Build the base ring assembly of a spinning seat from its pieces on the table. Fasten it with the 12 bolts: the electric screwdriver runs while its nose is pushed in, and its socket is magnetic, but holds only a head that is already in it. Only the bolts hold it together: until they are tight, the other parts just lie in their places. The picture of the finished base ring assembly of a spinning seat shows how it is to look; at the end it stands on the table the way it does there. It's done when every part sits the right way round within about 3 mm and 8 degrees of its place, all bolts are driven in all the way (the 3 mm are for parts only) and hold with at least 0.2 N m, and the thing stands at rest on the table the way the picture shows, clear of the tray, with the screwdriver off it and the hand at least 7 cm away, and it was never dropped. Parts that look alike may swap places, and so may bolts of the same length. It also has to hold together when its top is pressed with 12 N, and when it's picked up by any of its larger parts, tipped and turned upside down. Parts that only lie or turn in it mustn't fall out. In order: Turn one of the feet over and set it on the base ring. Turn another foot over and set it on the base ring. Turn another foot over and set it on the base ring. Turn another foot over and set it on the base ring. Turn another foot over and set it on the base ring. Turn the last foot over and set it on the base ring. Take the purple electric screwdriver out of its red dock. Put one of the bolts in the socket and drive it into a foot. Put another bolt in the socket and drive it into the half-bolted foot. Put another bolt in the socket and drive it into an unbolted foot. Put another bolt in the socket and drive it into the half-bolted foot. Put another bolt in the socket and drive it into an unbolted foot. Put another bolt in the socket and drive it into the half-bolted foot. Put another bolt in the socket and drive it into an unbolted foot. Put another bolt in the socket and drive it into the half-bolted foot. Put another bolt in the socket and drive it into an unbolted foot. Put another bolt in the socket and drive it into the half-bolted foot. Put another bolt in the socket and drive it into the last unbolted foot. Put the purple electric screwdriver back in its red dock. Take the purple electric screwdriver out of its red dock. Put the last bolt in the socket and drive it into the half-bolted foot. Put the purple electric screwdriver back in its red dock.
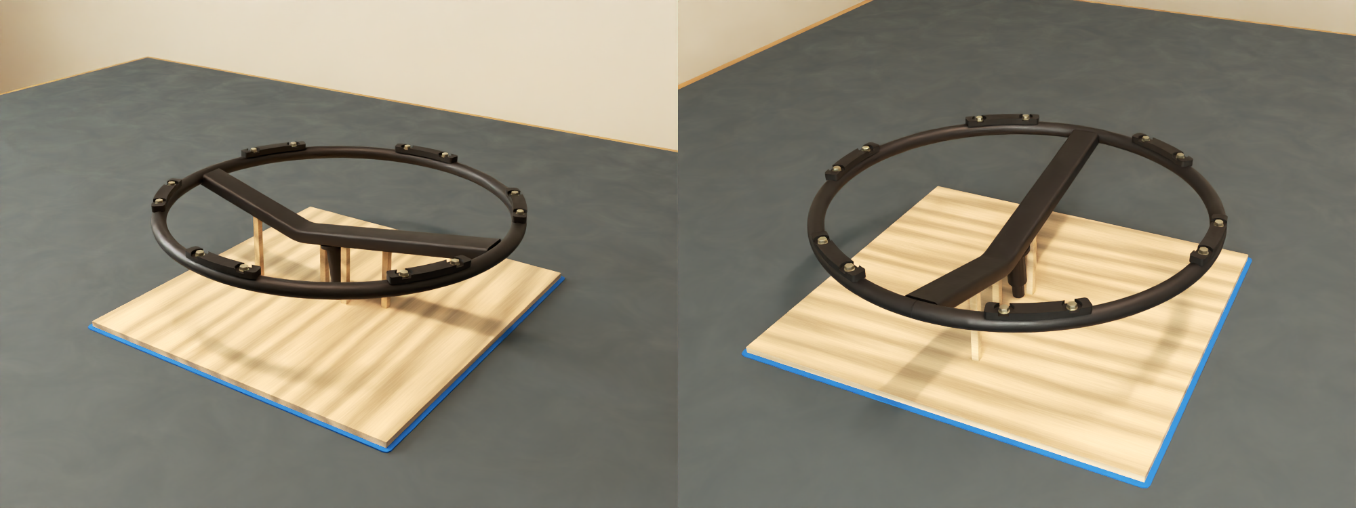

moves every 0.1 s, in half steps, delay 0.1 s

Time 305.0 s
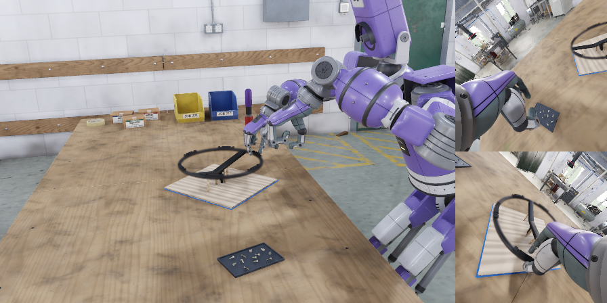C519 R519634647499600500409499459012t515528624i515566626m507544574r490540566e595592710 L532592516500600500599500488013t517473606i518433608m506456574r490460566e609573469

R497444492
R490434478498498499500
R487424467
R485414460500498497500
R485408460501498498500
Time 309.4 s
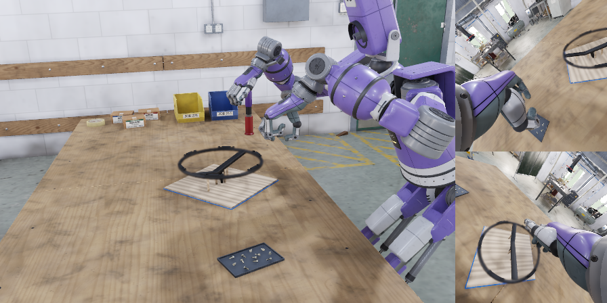C519 R512592651500600501410501457000t564595580i523580605m505584611r487578606e562591712 L531592537500600500599500488013t517473606i518433608m506456574r490460566e608573489

B497466500
B496464501
B496462501
B496460500
L499500502 B496459500
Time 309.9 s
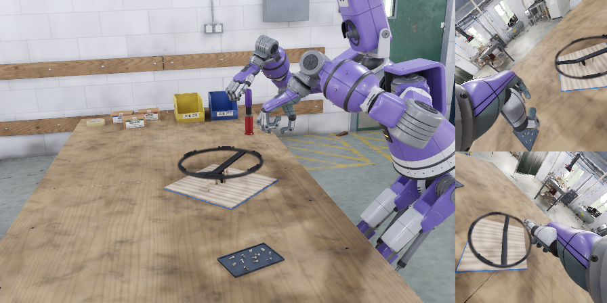C519 R511592670500600501410501457000t564595580i523580605m505584611r487578606e561591731 L530592556500600500599500488013t517473606i518433608m506456574r490460566e607573508

B496459500
B496458500
B496458500
B496458500
B496459500
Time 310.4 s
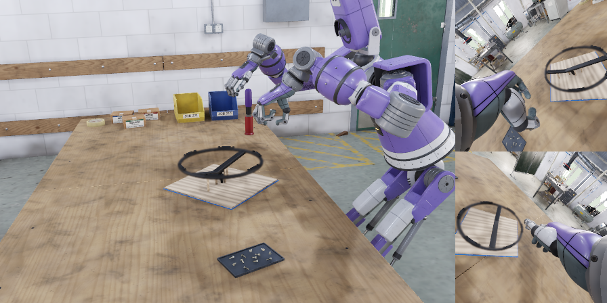C519 R510592690500600501410501457000t564595580i523580605m505584611r487578606e560591748 L529592575500600500599500488013t517473606i518433608m506456574r490460566e606573525

B496460500
B496460501
B496461500
B496463500
B496465500
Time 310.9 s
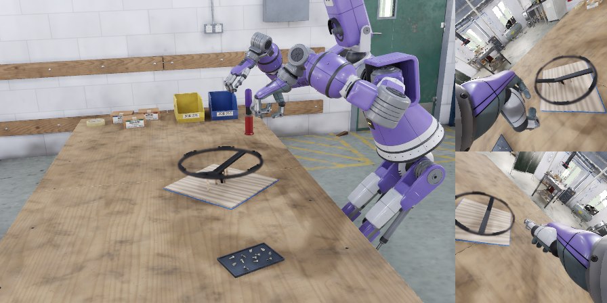C519 R508592712500600501410501457000t564595580i523580605m505584611r487578606e558591772 L527592598500600500599500488013t517473606i518433608m506456574r490460566e604573550

B497467500
B497468500
B497470500
B497473500
B497476500
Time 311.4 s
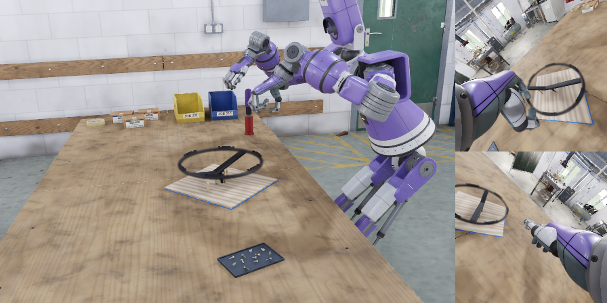C519 R507592727500600501410501457000t564595580i523580605m505584611r487578606e557591786 L526592612500600500599500488013t517473606i518433608m506456574r490460566e604573563

B498478500
B498481501
B499485500
B499488500
B499491500
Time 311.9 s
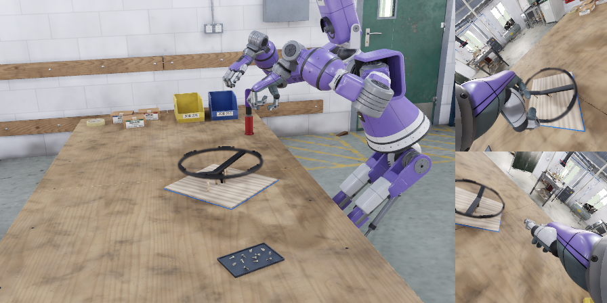C519 R507592737500600501410501457000t564595580i523580605m505584611r487578606e556591798 L526592623500600500599500488013t517473606i518433608m506456574r490460566e603573575

B499494500
hold
hold
hold
hold
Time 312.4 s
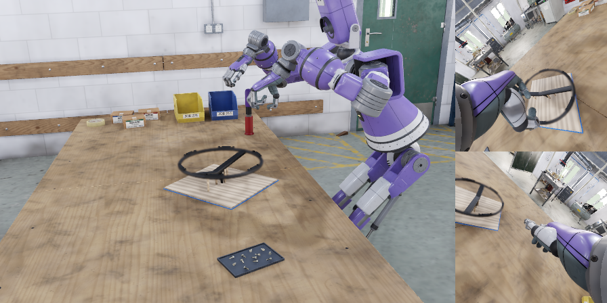C519 R507592739500600501410501457000t564595580i523580605m505584611r487578606e556591799 L526592624500600500599500488013t517473606i518433608m506456574r490460566e603573576

hold
hold
hold
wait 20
R502494507499498507500
R507484517497494516500
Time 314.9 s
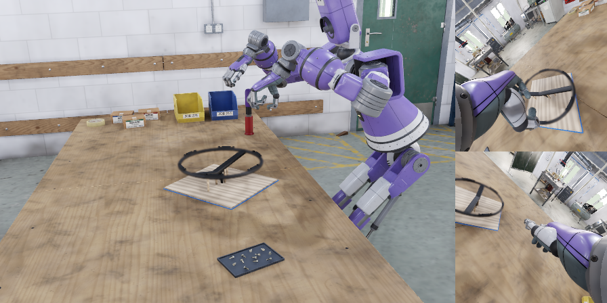C519 R507592739499600500410499456000t564595580i523580605m505584611r487578606e557591800 L526592624500600500599500488013t517473606i518433608m506456574r490460566e603573577

R511472533493488529500
R515460553489484543500
R515458559489482549500
R515460550492482549500e606510556
R513466540494482543500
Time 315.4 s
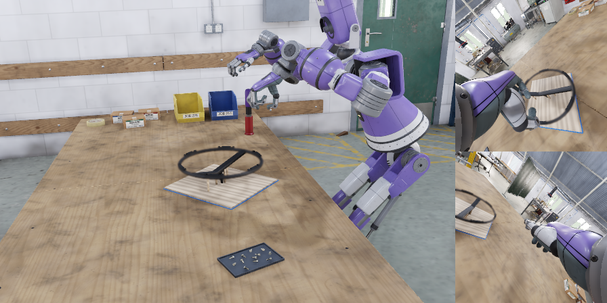C519 R509582750465593491423466446000t564595580i523580605m505584611r487578606e579591815 L526592624500600500599500488013t517473606i518433608m506456574r490460566e603573577

R514470542496482541500
R524476558497480548500
R536484571502478558500e545642436
R545500582513476564500
R548516582522478562500
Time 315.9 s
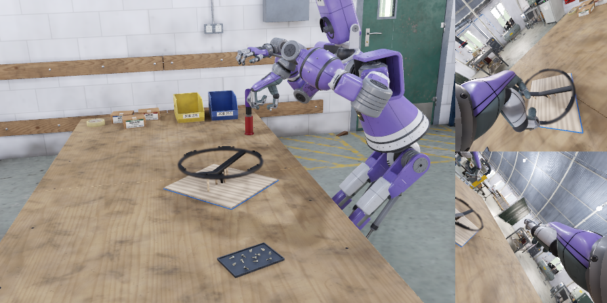C519 R515576765429567481459438433000t564595580i523580605m505584611r487578606e592620805 L526592624500600500599500488013t517473606i518433608m506456574r490460566e603573577

R553534579529476558500
R558548570533474553500
R564564564538472544500e535550443
R564576554541472536500
R564584548544472528500
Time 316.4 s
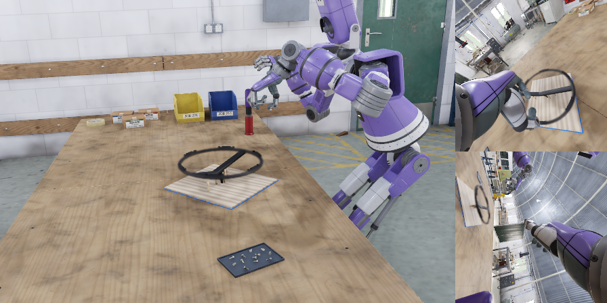C519 R529587783409536478503452412000t564595580i523580605m505584611r487578606e604636789 L526592624500600500599500488013t517473606i518433608m506456574r490460566e603573576

R565590547545472524500
R561590543545472521500e563496507
R548588537542474519500e581484523
R504572520532480515500e561476530
R466554502522486509500e529476528
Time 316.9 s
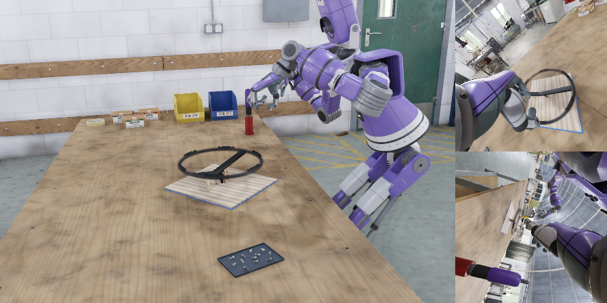C519 R541608793409527469529490405000t564595580i523580605m505584611r487578606e619636791 L526592624500600500599500488013t517473606i518433608m506456574r490460566e603573576

R454534492513492503500
R464520490504498501500
R481506494
hold
hold
